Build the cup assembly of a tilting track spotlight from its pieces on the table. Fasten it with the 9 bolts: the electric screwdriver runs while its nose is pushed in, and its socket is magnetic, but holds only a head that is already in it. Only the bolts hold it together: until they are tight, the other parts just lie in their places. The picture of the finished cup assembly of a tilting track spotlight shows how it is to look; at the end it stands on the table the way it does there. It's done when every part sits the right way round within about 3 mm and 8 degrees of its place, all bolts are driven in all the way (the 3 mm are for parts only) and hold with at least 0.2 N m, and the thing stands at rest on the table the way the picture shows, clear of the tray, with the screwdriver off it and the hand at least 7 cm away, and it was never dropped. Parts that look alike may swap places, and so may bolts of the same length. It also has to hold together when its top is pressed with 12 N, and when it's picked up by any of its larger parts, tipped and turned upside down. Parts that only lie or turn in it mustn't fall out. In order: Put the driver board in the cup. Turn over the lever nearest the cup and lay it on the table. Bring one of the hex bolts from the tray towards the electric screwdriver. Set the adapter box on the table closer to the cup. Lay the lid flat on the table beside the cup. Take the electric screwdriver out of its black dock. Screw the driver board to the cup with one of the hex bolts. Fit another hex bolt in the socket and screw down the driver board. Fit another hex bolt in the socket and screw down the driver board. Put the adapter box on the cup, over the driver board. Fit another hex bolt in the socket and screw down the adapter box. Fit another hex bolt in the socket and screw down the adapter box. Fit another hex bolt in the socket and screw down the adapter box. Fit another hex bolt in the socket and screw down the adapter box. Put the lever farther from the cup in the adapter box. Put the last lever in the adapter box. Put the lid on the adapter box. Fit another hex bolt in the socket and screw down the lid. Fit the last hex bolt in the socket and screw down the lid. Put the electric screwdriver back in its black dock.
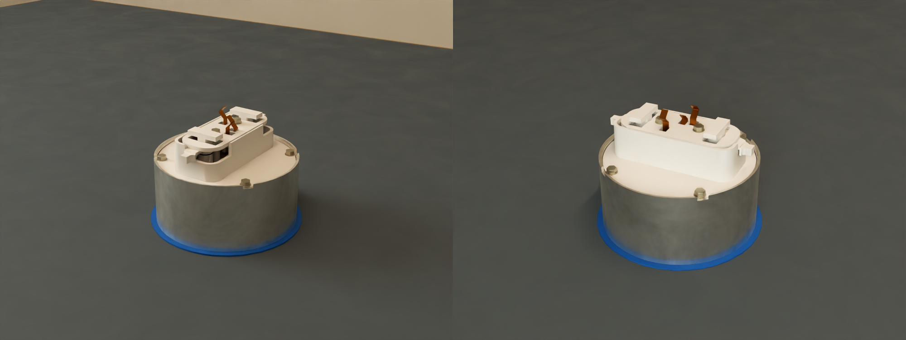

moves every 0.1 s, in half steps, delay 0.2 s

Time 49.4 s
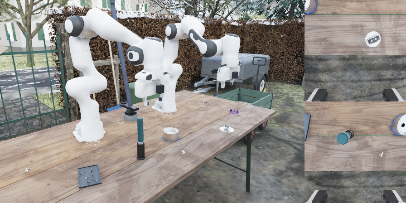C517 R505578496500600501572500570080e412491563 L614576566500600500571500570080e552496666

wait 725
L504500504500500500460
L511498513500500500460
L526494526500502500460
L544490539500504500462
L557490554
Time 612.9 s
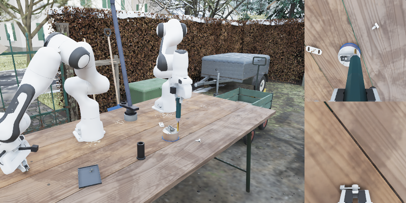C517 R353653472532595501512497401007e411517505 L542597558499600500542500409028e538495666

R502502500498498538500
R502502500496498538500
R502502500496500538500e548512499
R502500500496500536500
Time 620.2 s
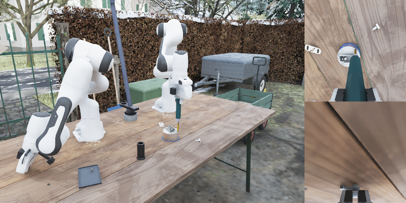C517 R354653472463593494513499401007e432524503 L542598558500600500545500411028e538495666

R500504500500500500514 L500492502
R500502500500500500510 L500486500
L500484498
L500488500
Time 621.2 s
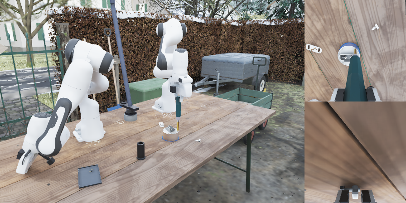C517 R354654472463593494514499401017e432525503 L542595558500600499545499411028e537494667

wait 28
R500500500500500498500 L500496500
R500500500500500494500 L500488500
R500500500501500488500 L500476500
R500500500503500478500 L506464502
R500500500506500472500 L515456509
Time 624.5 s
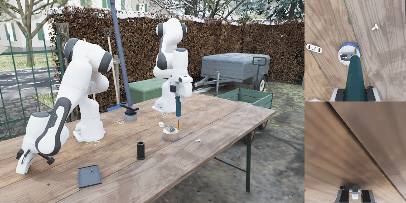C517 R354654472467594494514498401017e430523504 L542593558500600499545499411028e537494668

R500500500506500468500 L533450518
R500500500504502466500 L548450527
R500498500504502472500 L568460538
R500496500503500478500 L577472547
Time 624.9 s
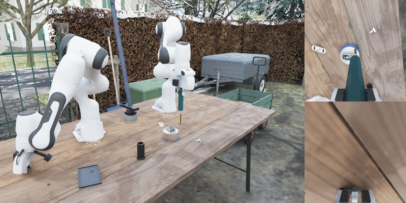C517 R354654472489599498513500401017e424519505 L548583562500600499545499410028e536492675

R502498500501500486500 L579482553
R498498500498500494483 L577484557
L572486563
R500500500500500500500 L570486566
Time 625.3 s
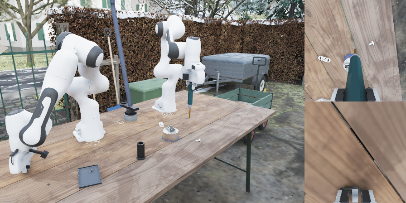C517 R354654472500600500513500401017e421517506 L565579573499600498544499410028e535491684

L568486570e499500548
L568486572
L564486574
L562486574
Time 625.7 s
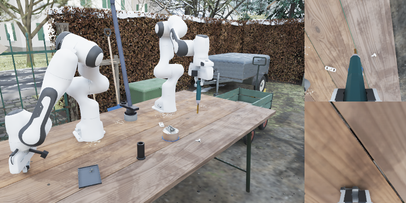C517 R354654472500600500513500401007e421517506 L579576588499600498545499410028e534491695

L556486570
L550486561
L541486551
L532488540
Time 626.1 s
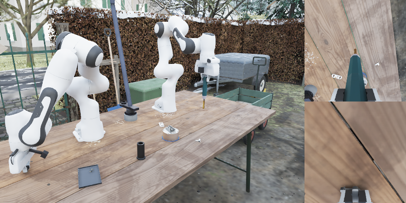C517 R354654472500600500513500401007e421517506 L591574603499600498545499410028e532492704

L519494521
hold
L500498500502500500500
hold
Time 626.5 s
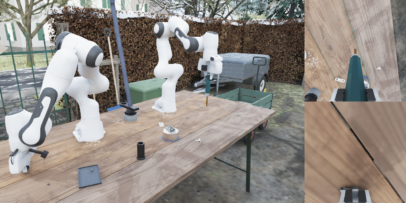C517 R354654472500600500513500401007e421517506 L596572609499600499545499411028e531493706

hold
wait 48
R500496500
R498490500
R504478496500498500500
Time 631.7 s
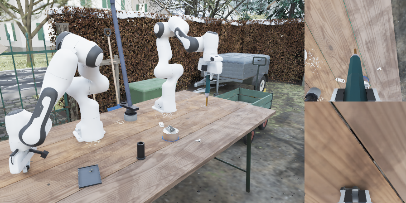C517 R354654472500600500513500401007e421517506 L596572609499600499545500411028e531493706

R514468493500496500500
R531460488500490500500
R549460487500484500500
R571464482500476500500
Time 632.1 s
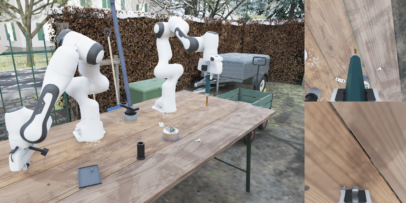C517 R356649471500600499515499401007e422512512 L596572609499600499545500411028e531493706

R590470475500470500500e531472550
R600474474502466500500
R602476476502464500500
R602478478500464500500
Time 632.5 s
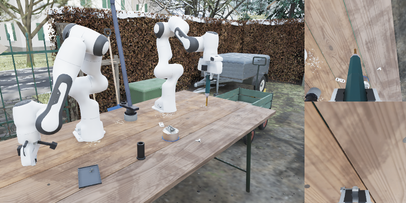C517 R373641466500600499534499406007e428505523 L596572609499600499545500411028e531493706

R605482482500462500500
R605484484500462500500
R605484490500462498500
R605482494500460498500
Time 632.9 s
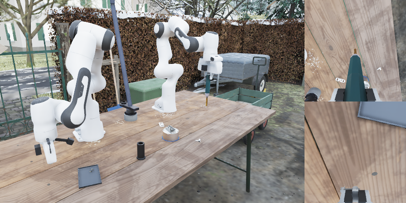C517 R395637462500600500559500419007e430501533 L596572609499600499545500411028e531493706

R606480496498458498500
R606482498498458500500
R606484498500458500500
R608486501500456498500
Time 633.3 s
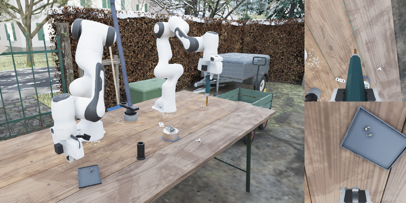C517 R418633461500600500580499440007e430498540 L596572609499600499545500411028e531493706

R606486504500454498500e511498517
R608488511500454498500
R609488515500454498500
R607488523500452498500
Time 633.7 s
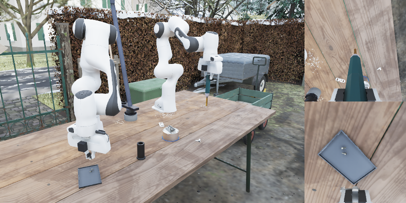C517 R441630462501600500596499471007e432498544 L596572609499600499545500411028e531493706

R606486531500450500500
R604488536500448500500
R604490540500448498500
R600490542500448498500
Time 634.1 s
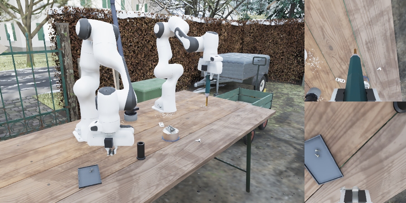C517 R464627468500600500600500507007e434497548 L596572609499600499545500411028e531493706

R595492548498448498500
R589494552498448498500
R585496555500446498500
R582496563500446500500
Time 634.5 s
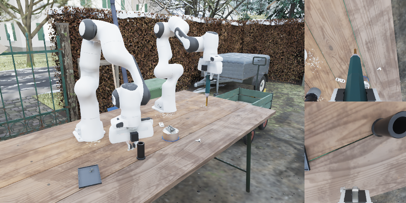C517 R485625478501600500589499546007e436498551 L596572609499600499545500411028e531493706

R578498573500448500500e515502523
R573500579500448498500
R569502580500448498500
R565504582500450500500
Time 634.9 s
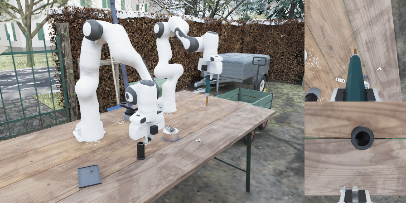C517 R502625492501600500564499577007e439498555 L596572609499600499545500411028e531493706

R561506584500450500500
R555510586500450500500
R553514589500452498500
R550512595500454498500
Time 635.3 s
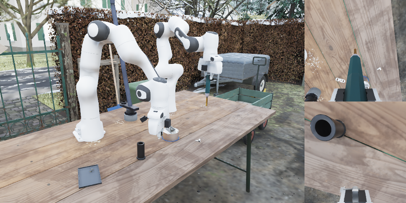C517 R516626510501600500530500596007e442499559 L596572609499600499545500411028e531493706

R546508599500454498500
R540508603500454498500e510506531
R534512606500456500500
R528514600498460500500
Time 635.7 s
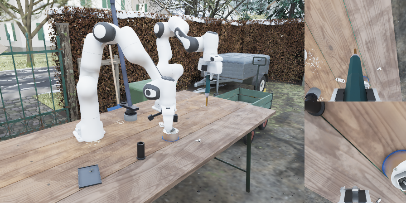C517 R526628531502600500494500600007e445501564 L596572609499600499545500411028e531493706

R525518588500466500500
R518522567500474500500
R511526547500482498500
R507524524500490498500
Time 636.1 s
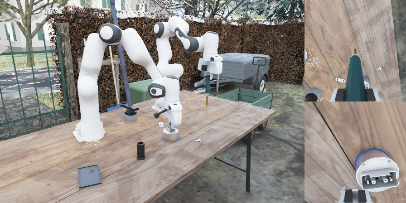C517 R532632551501600500466500594007e449503570 L596572609499600499545500411028e531493706

R502520508
R500510500
hold
hold
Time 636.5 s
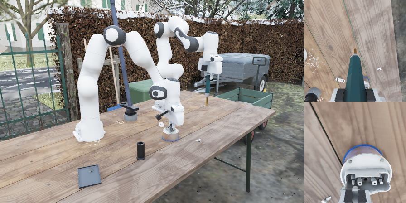C517 R533636556502600500460501592007e451505571 L596572609499600499545500411028e531493706

R500500500
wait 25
R502500498502498500500
R502500496502496500500
R502502496
R502504500500500498500
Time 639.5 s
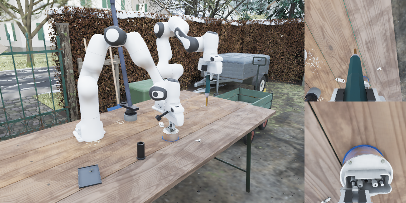C517 R533637556502600501460500591007e452505571 L596572609499600499545500411028e531493706

R500506500
R498504498
hold
R500500498
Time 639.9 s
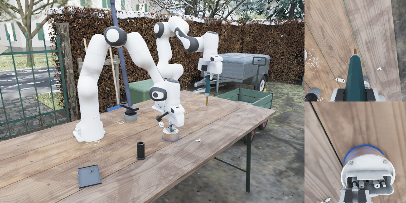C517 R533638555502600501459500591007e452505571 L596572609499600499545500411028e531493706

R502502500
R500504498
R500502500
hold
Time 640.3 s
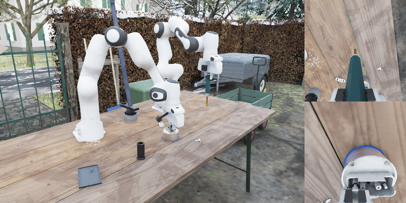C517 R534638555502600501459500591007e453505571 L596572609499600499545500411028e531493706

hold
hold
hold
hold
hold
hold
hold
hold
hold
hold
hold
hold
hold
hold
hold
hold
hold
hold
hold
R500502498
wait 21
R500504500
R500506500
R500506500
